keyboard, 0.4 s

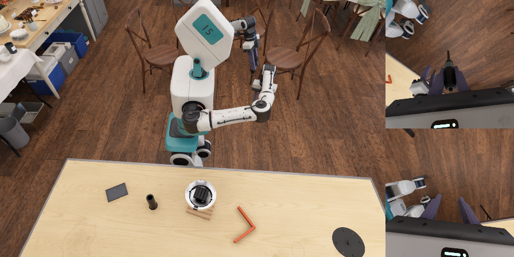R 376 1043 1027, 1 100 0, 91 -1 -41, 56. L 346 880 1198, 27 95 -18, 54 1 84, 30. Base. Camera 2026, -2 77 63, 100 3 0

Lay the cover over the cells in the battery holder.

R> f1 s2 L> d1 s1 x30 B 72 0 0.1
